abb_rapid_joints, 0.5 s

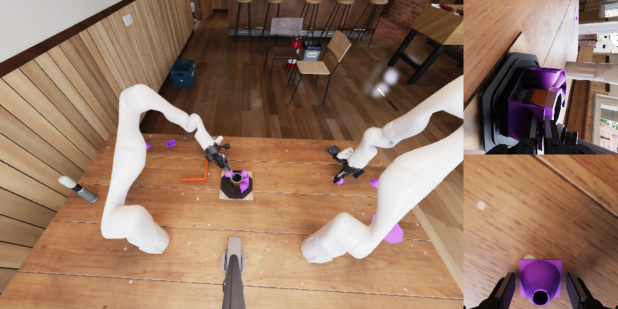R joints -41 40 -12 112 17 29 51, 409 -553 24, 0 0 -100, 55 -83 0, 59. L joints -6 67 -25 83 -29 75 48, 402 50 78, -64 -65 -42, -26 -33 91, 6. Camera -85 4 819, 62 3 -79, 5 -100 0
T_ROB_R: MoveAbsJ [-41.0,40.5,-12.0,112.2,16.6,29.1,51.1], vmax, fine, tool0;
T_ROB_R: g_MoveTo 59.2;
T_ROB_L: MoveAbsJ [-5.8,67.4,-25.4,83.4,-29.4,75.1,47.7], vmax, fine, tool0;
T_ROB_L: g_MoveTo 5.6;

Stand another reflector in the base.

T_ROB_R: MoveAbsJ [-40.9,40.8,-11.8,112.3,16.7,28.6,50.9], vmax, fine, tool0;
T_ROB_R: g_MoveTo 42.2;
T_ROB_L: MoveAbsJ [-5.8,67.5,-25.4,83.4,-29.4,75.2,47.7], vmax, fine, tool0;
T_ROB_L: g_MoveTo 0.0;
